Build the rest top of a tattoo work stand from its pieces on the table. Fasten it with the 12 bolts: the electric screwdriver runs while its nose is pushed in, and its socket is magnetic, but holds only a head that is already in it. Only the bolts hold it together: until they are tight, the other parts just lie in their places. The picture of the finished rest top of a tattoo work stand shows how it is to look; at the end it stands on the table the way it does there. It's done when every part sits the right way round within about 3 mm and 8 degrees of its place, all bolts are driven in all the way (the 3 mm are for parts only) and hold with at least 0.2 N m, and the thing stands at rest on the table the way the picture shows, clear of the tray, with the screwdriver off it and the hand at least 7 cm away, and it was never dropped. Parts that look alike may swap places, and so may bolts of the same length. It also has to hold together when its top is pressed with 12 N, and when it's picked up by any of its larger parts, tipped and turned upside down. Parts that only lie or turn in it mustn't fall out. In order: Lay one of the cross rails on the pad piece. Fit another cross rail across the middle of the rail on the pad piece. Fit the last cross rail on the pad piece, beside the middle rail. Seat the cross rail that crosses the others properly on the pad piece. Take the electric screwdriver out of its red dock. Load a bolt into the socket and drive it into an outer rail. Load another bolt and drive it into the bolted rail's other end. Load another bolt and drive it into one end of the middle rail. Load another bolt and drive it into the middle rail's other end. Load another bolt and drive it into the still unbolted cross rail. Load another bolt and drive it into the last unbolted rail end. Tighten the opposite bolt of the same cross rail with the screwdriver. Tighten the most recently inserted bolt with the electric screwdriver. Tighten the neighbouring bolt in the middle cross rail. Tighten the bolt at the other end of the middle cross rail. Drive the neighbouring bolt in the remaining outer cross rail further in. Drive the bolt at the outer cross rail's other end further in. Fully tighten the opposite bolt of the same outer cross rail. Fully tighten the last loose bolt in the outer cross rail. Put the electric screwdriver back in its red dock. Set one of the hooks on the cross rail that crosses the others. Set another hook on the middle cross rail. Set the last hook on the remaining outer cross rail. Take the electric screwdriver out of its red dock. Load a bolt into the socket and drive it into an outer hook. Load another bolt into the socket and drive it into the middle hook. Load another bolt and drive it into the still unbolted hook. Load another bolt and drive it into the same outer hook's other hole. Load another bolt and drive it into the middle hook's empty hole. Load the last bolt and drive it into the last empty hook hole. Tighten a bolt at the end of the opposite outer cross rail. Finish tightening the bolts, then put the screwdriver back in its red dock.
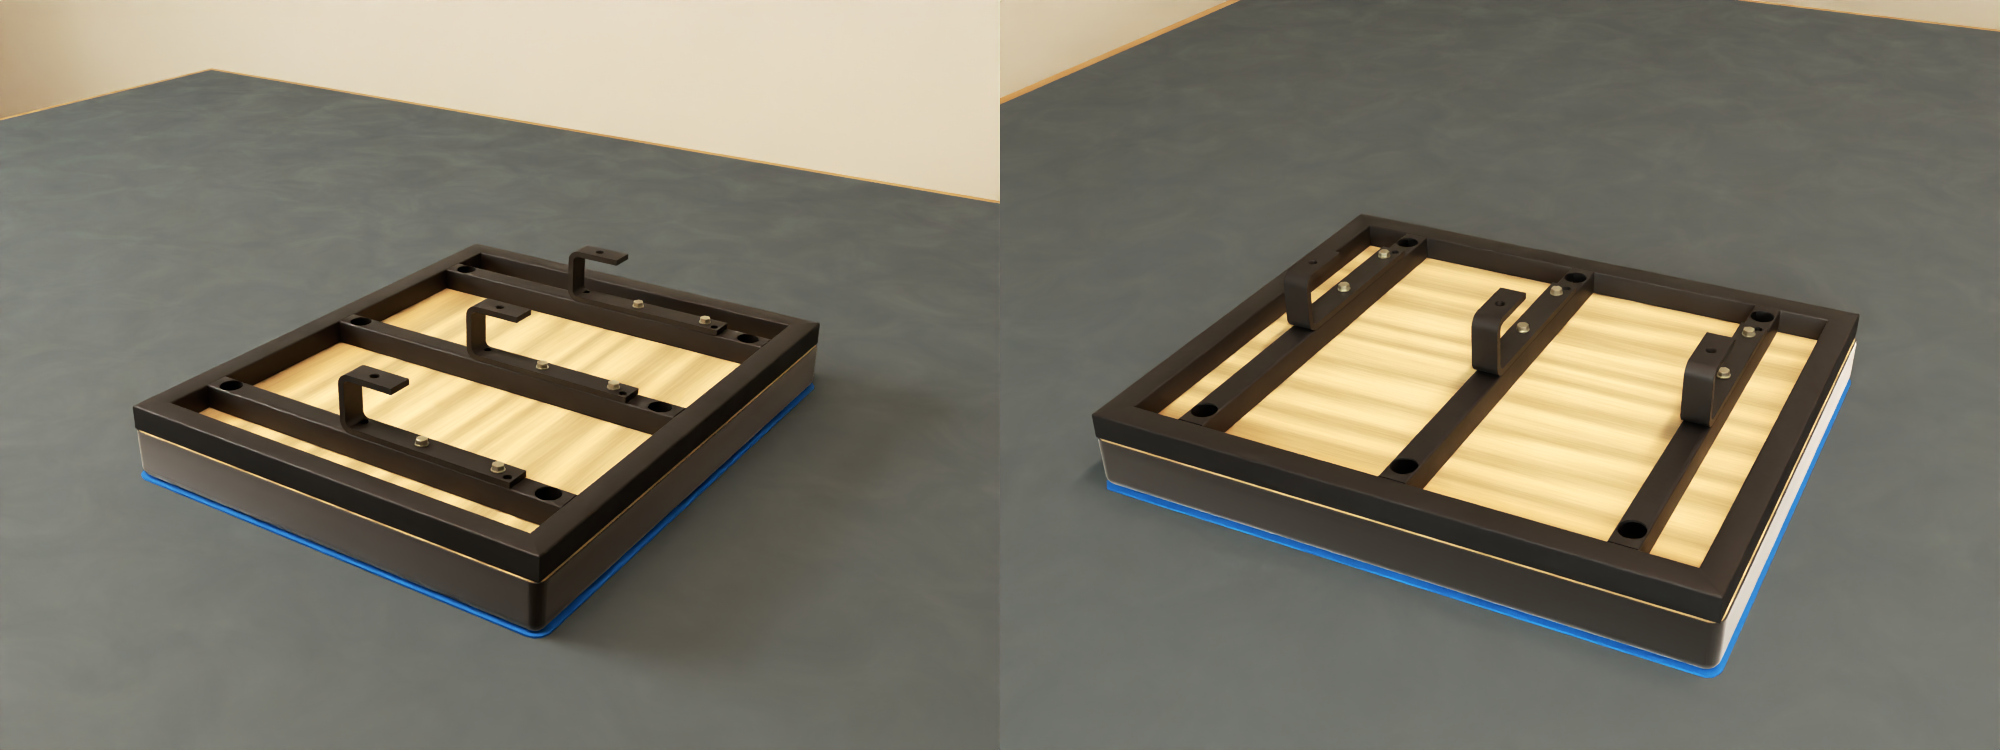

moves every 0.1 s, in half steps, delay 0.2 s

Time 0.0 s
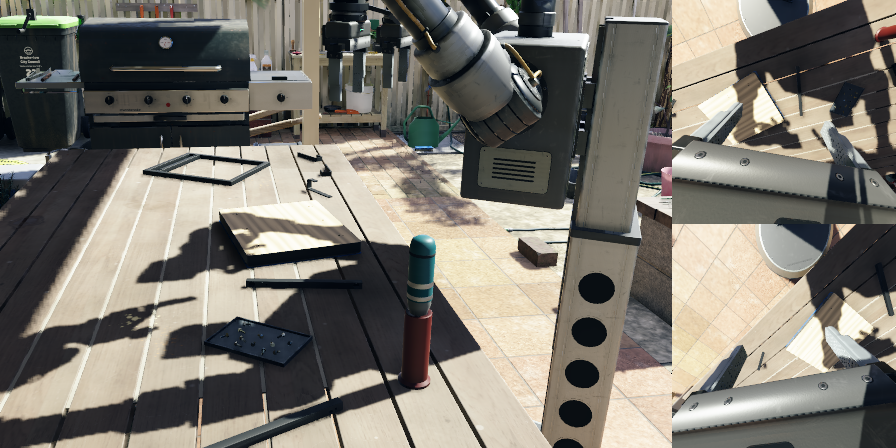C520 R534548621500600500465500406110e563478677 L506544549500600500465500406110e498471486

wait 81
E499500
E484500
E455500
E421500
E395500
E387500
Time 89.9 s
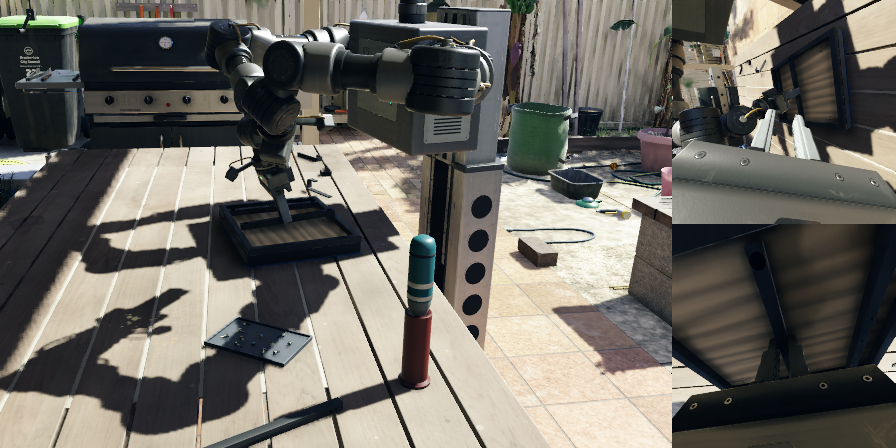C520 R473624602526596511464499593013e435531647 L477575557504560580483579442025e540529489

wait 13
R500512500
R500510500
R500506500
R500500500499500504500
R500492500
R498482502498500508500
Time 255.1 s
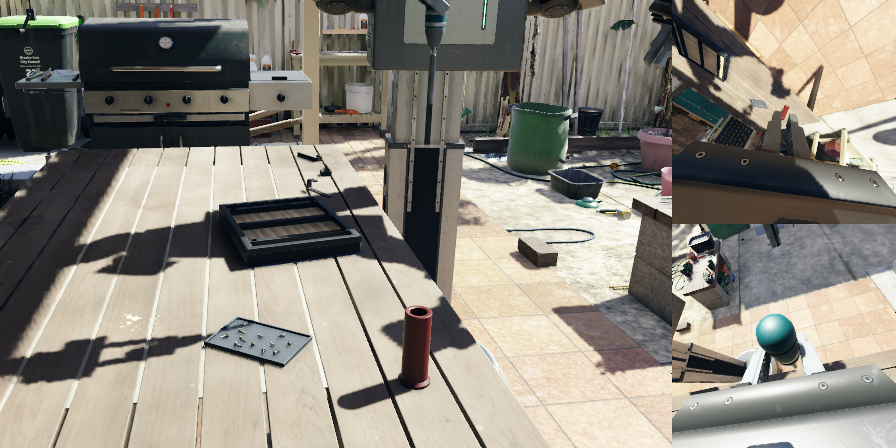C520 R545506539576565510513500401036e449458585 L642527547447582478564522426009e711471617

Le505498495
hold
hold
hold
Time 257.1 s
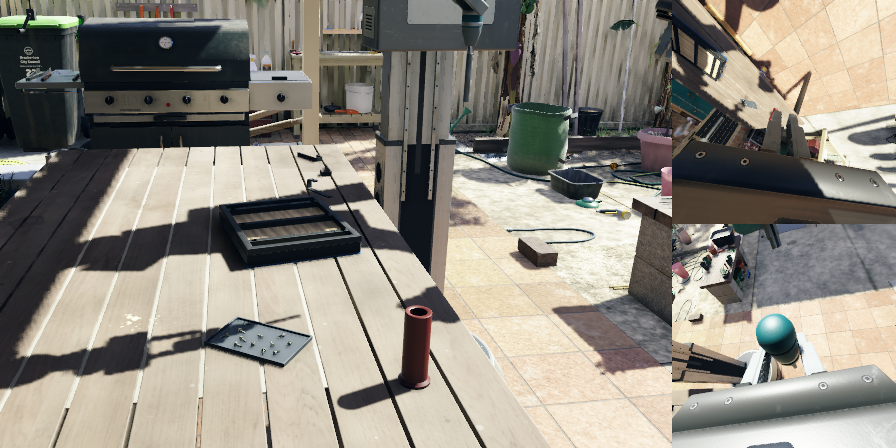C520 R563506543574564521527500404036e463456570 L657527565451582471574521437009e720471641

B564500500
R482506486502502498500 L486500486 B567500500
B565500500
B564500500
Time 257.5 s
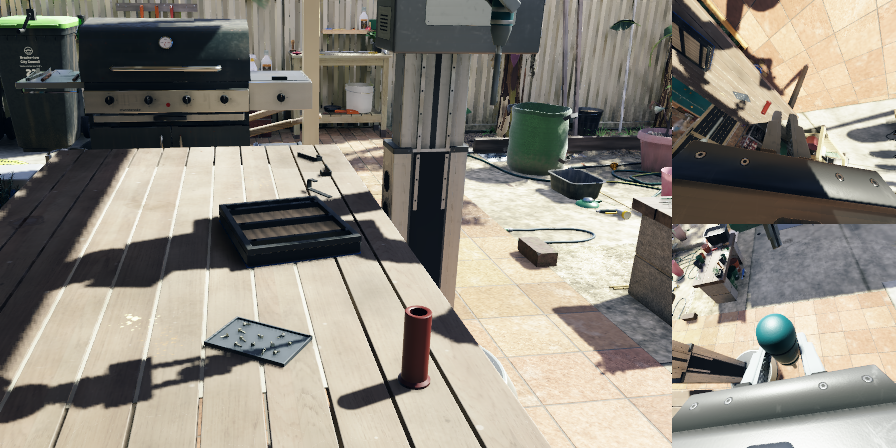C520 R571504524573565521528500404036e467456551 L665527546450581470574522437009e724471623

B558500500
R508494508 B551500500
B543500501
B533500500
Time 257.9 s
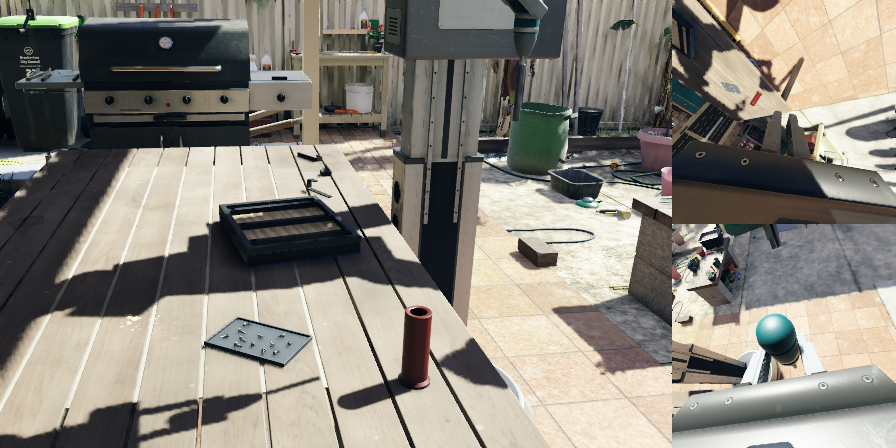C520 R575505494574564521527500404036e472457520 L669527516451582470574522437009e729471592

B521500500
B509500499
R498490514 L500494512 B502500497
R494492514 L496494506498502500500 B499500492
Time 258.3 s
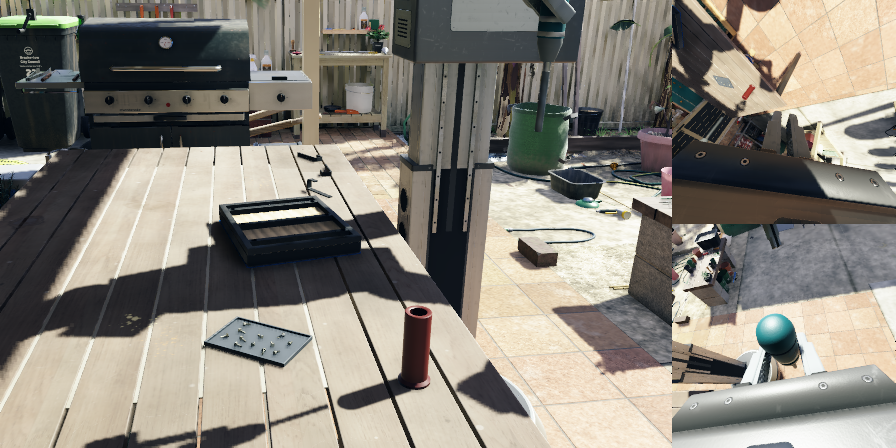C520 R577506481574564521527501404036e474457511 L671527503451582471574522437009e731471582

R484496506500504500500 L486496494498504500500 B500500485
R470500496500506500500 L474500480500506500500 B500500477
R462502492500506498500 L466502472502506500500 B500500470
R462500499500506498500 L465500475500506500500e481488466 B500500464
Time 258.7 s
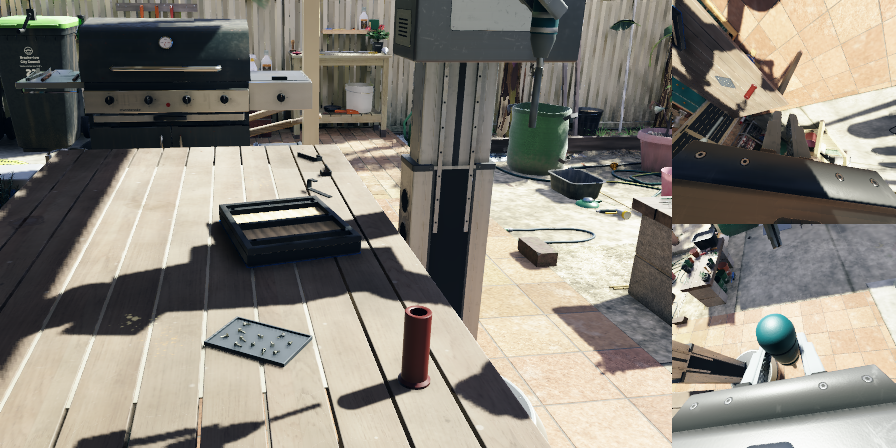C520 R573505484574565519524500403036e470457513 L668526502450581471572521434009e730471577

R466496508500506500500 L467498486500506500500 B500500458
R471494510500506500500 L473496490498506500500 B500500453
R473496511500506500500 L475500491500506500500 B500500447
R475498506500506500500 L476500487500506500500 B500500442
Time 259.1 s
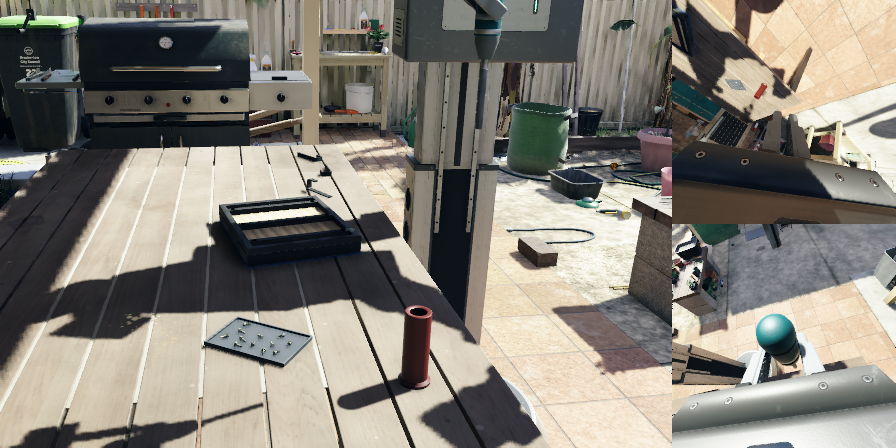C520 R552505484576564508510500400036e455457528 L649527488446582479562522424009e721469556

R472498505500506500500 L471500487500506498500 B500500436
R471500509 L471498490500504498500 B500500432
R475498513500504500500 L472498496500504500500 B500500428
R479496513500504500500 L477498500500504500500 B500500425
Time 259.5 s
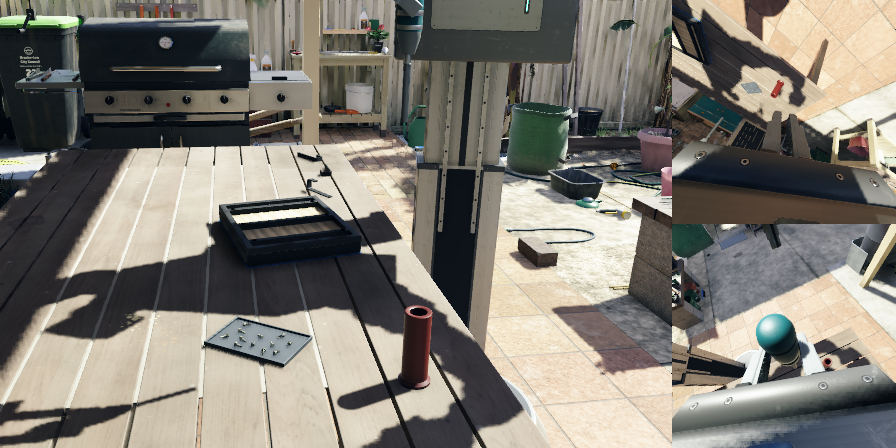C520 R522505493576565489486500401036e433458563 L617527475443582493542522412009e698468521

R486496512500504500500 L480498499498504501500 B500500421
R488498512500504500500 L484498499498504501500 B500500418
R488498511500504500500 L484500500 B500500416
R490498511 L485498502500504500500 B500500414
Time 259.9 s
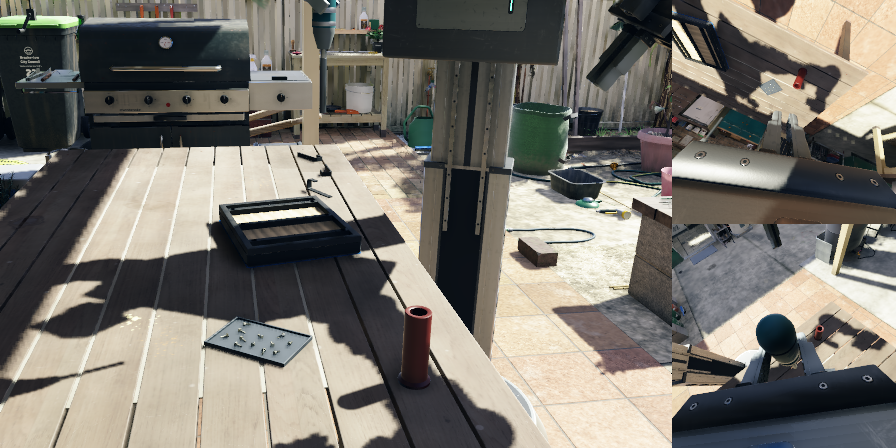C520 R491505512571565471462500408036e423459601 L579527470443582507519521404009e669468494

R491496511499502498500 L488498504 B500500413
R495496509 L494498505 B500500413
R498496507500502500500 L497500503 B500500412
L497498503 B500500412
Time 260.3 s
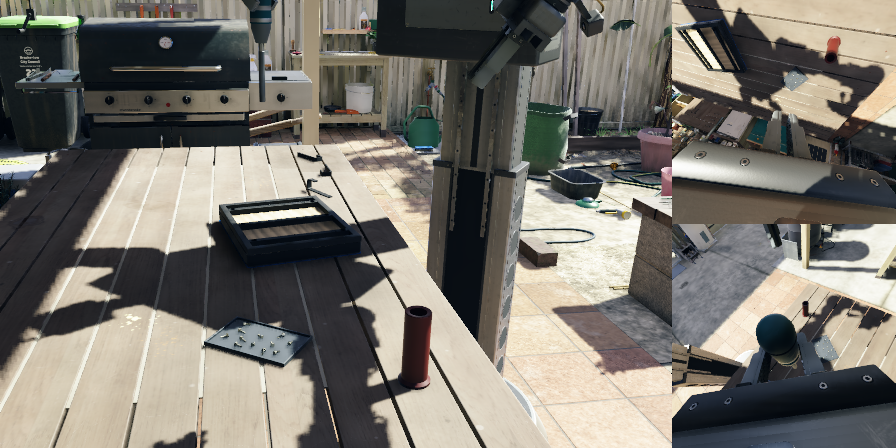C520 R465505538561564453438500421036e423460643 L538527475447582522492522403009e632468474

L502498501 B500500414
R502498497 B500500416
R503498495 L508500498 B500500417
R506496494500498500500 L509500496 B500500419
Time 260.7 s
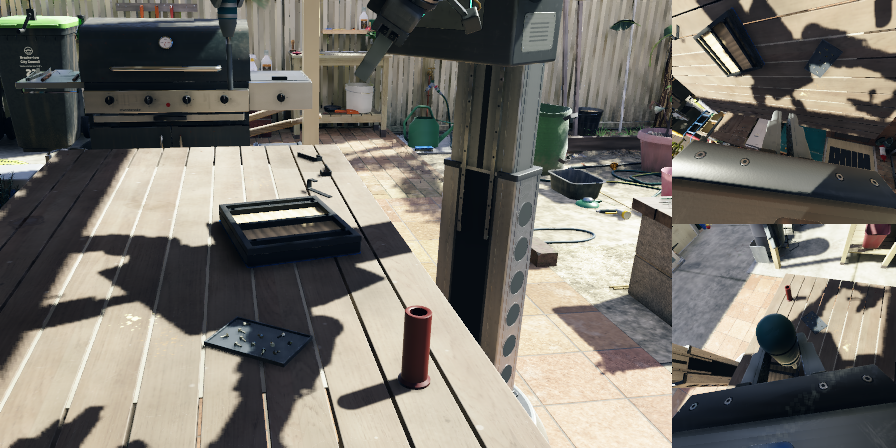C520 R448505570546564439420500440036e433460681 L502527490454582535468521408009e593468465

R505496494 L510500494500498500500 B500500421
R506496491500498500500 L511498494 B500500425
R504498487500498500500 L514498490500496500500 B500500430
R503498482500496500500 L516498486500496500500 B500499435
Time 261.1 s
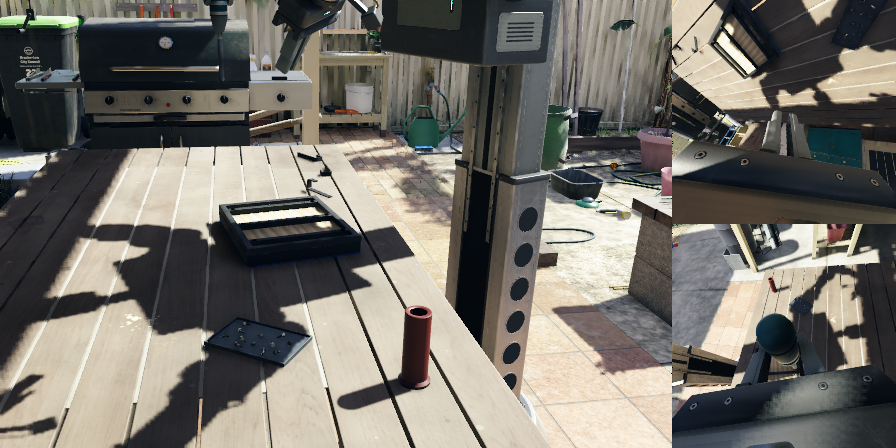C520 R440505599531565430409501459036e451459711 L475527509464582544448522418009e558468465

R503498478500494500500 L518500482500496500500 B500499440
R504498474 L520500481500496500500 B500499444
R503498474500496502500 L519500480500494500500 B500499449
R500496476498496502500 L518498479500494500500 B500499456
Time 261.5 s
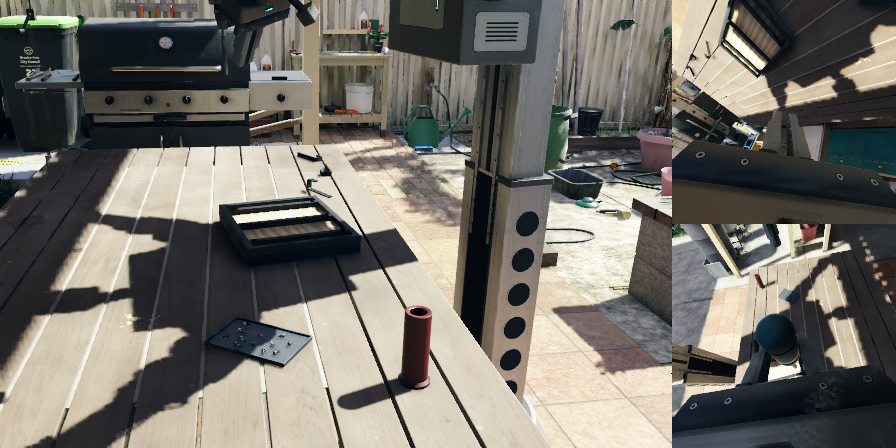C520 R439505622520565426403501474036e467459728 L459527527471582550435522427009e534468469

R499496474498494500500e487490475 L519498475500494500500e529498487 B500499462
R499496472500494500500 L519500472500494500500 B500499468
R500498468500494500500 L518500472500494500500 B500499475
R499496466500494500500 L519502469500494500500 B500499481
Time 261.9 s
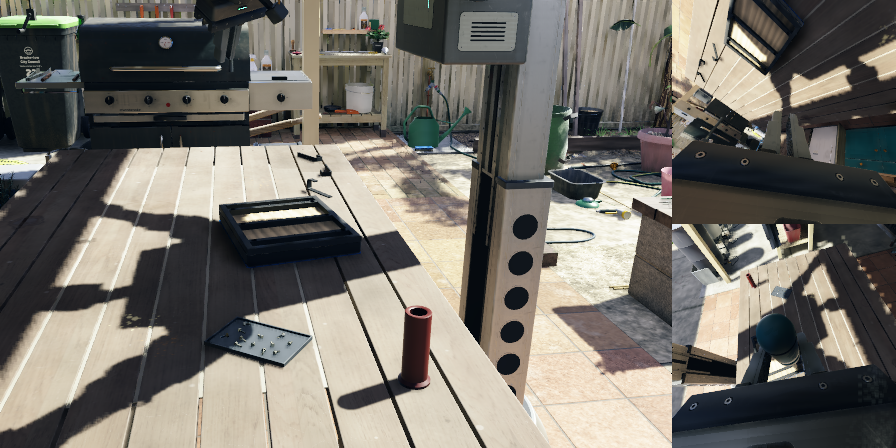C520 R440505633513564424401500483036e476458735 L452527537476582552429522433009e524469471

R498498466500494500500 L521500469500494500500 B499499488
R498498468500492500500 L520500469500494500500
R500498470 L522498470500494500500
R500498474500494500500 L516498477500494500500
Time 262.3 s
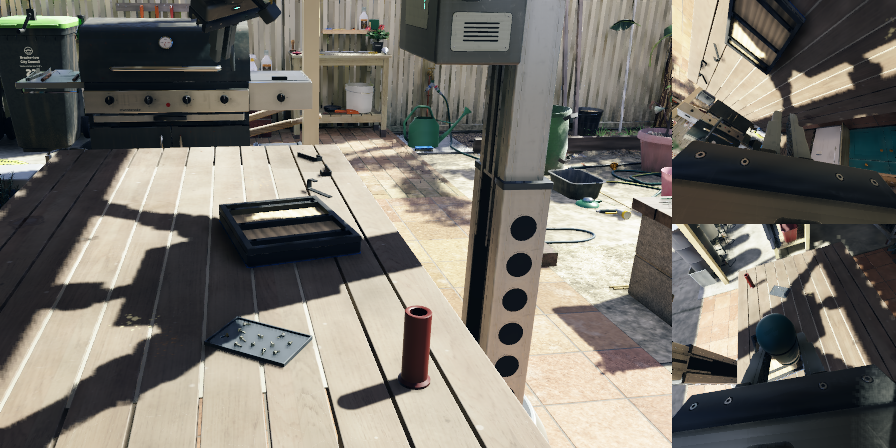C520 R440505635512564425401500484036e478457734 L451527539476582552428521433009e522470470

R499498484 L511500485
R498498494 L506500494
R498498500 L502500498500500500500
hold
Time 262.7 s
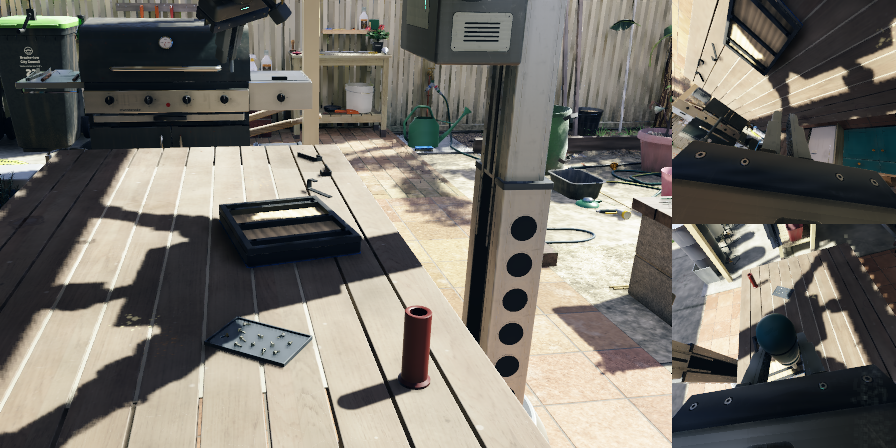C520 R440505630515565425402500481036e476456731 L454527534475582551431521431009e526470468

hold
hold
L502500500
R502498500
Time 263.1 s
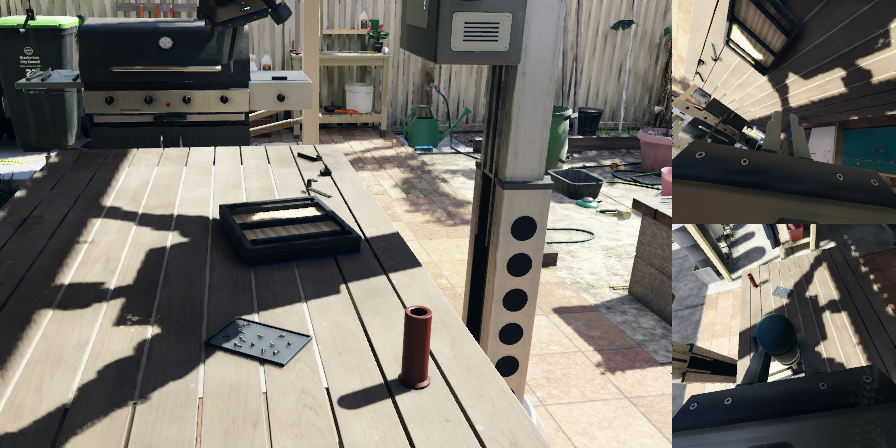C520 R439505630515564425402501481036e476456730 L454527534474582551431521431009e526471468

B500500500
R500498502 L500498500
hold
hold
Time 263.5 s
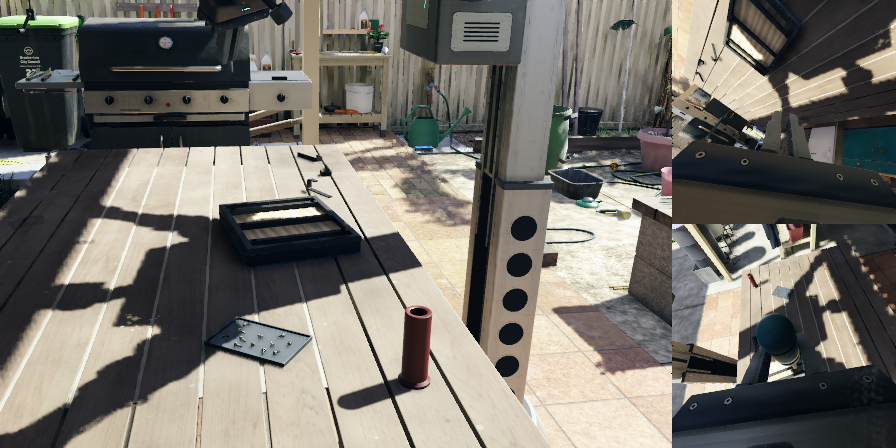C520 R440505630515564425402501481036e476456730 L454527534474582551431521431009e526471468

hold
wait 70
L502504498
L504514494496504502500
L507532485492510503500
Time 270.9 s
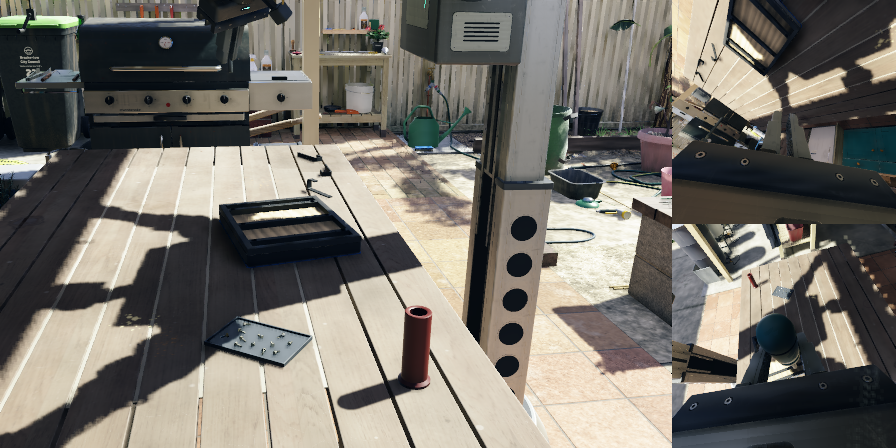C520 R439505630515564425402501481036e476456730 L454527534474582551431521431009e526471468

L512556473486516505500
L517578461482522505500
L521596452476528508500
L523604448474532508500
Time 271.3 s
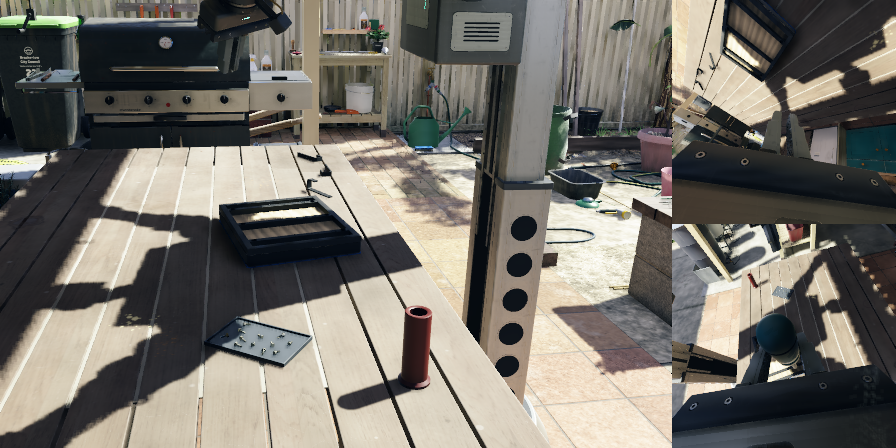C520 R439505630515564425402500481036e476456730 L455535531476585548425515436009e527474467

L525610448474534508500e500526498
L527610448476534506500
L526608446476534506500
L524606444476534506500
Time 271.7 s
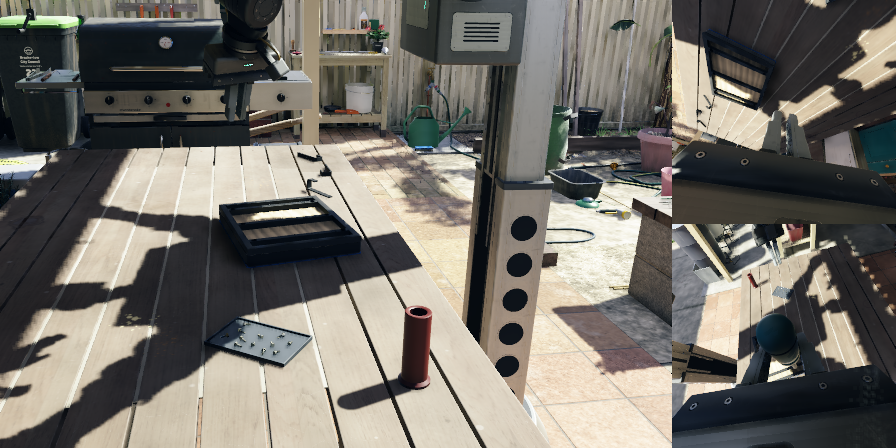C520 R439505630515564425402500481036e476457730 L459553522481590539414504450009e526478467

L526610442476534504500e486528505
L524608442476536502500
L522606444476536502500
L522610446478536500500
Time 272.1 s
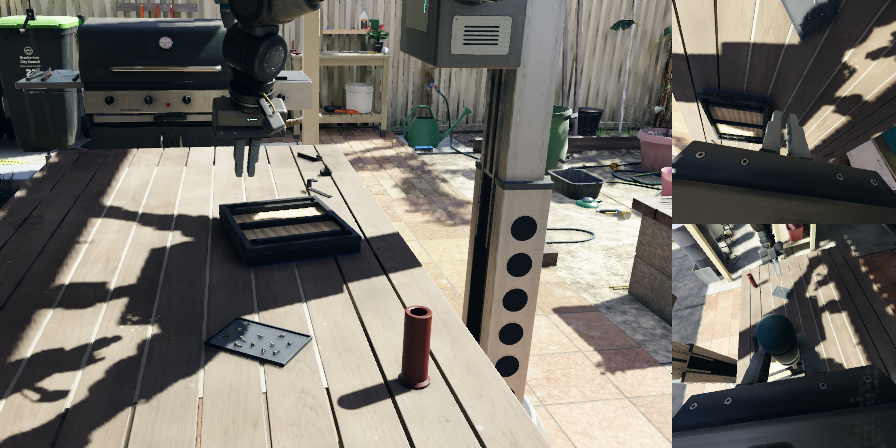C520 R439505630515564425402500481036e476456730 L464577510487595528403494475009e524485468

L523606448478536500500
L524608446478536498500
L524606446480536497500
L523604448482536497500
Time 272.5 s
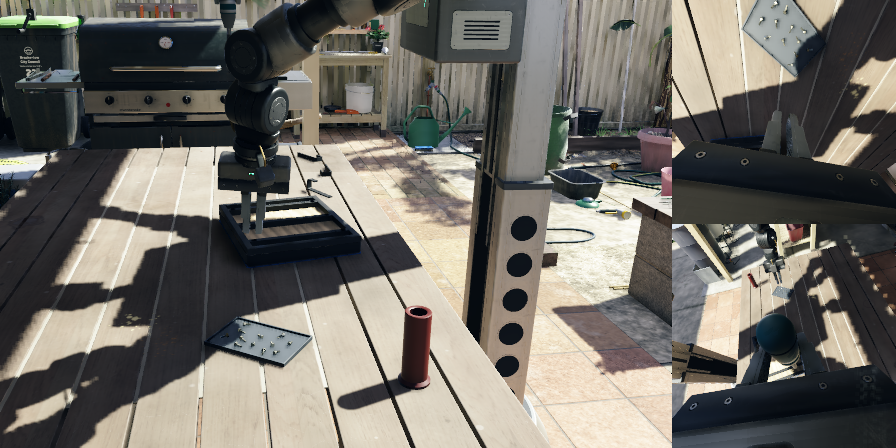C520 R439505630515564425402501481036e476456730 L469598499493599515400493501009e519494471

L521596450482534497500
L517582459484530495500e485556521
L514558471490522497500
L509534483494512498500
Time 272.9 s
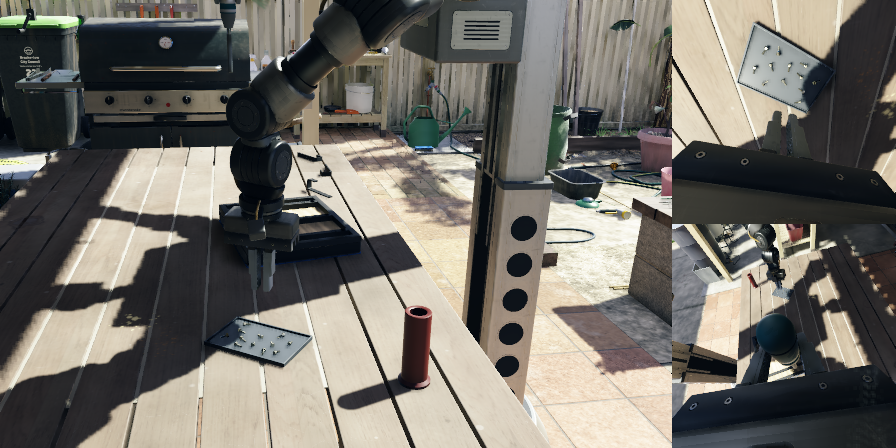C520 R439505630515565425402500481036e476456730 L472617490498600506403497523009e515502474

L503514492
L502504498498502500500
hold
hold
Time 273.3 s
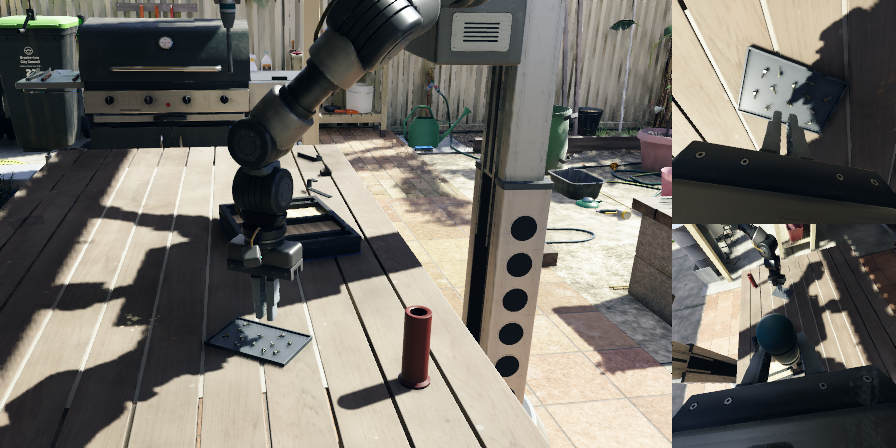C520 R439505630515564425402501481036e476456730 L474625486500600500406500533009e514508477

hold
hold
hold
hold
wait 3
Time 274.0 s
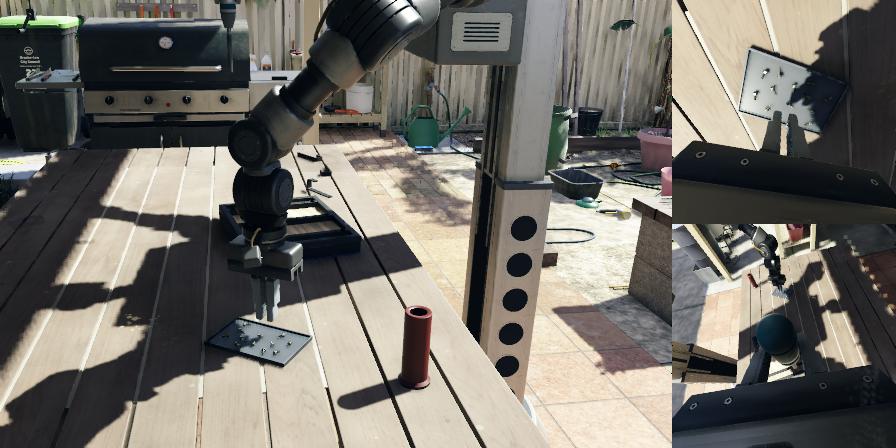C520 R439505630515564425402501481036e476456730 L474625486500600500406500534009e514508477

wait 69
L504500500
L512498495500502500500
L523494490500504500504
L535492484500508500500
L543494479500512500500
L545498479500512500500
